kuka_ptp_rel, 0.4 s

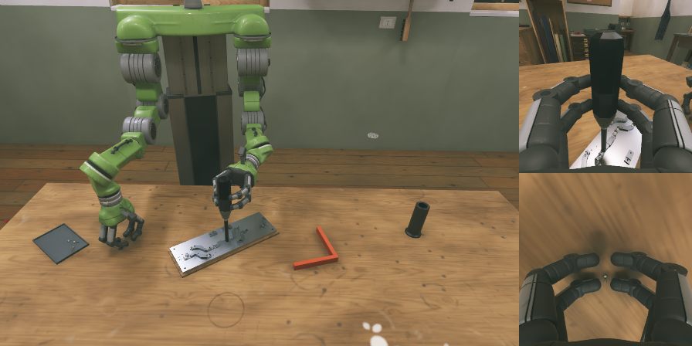R joints 14 -16 85 34 49 -125 76, 516 -286 3, 7 7 -99, 71 -71 0, 12, tips 18 -14 131, 18 14 131, -18 13 131, -18 -14 131. L joints -8 -42 73 74 64 -40 49, 593 10 174, 81 -57 -11, -57 -82 0, 27, tips 19 21 146, 18 -22 146, -18 -22 145, -18 21 146. Torso joints 578. Base. Camera 1292 -64 717, -81 20 -55, 23 97 1

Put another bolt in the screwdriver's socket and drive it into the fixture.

R: PTP_REL {A1 -0.58, A2 0.16, A3 0.95, A4 -0.42, A5 -1.47, A6 -7.77, A7 4.14}
R: GRIP(10.8)
L: PTP_REL {A1 -0.08, A2 -1.72, A3 3.60, A4 0.90, A5 -2.52, A6 -1.89, A7 4.21}
L: GRIP(11.8)
L: SET_middle({middle_x 0.0, middle_y 0.9, middle_z 0.0})
L: SET_ring({ring_x 0.0, ring_y -0.1, ring_z 0.0})
SET_torso({t1 -3.0})
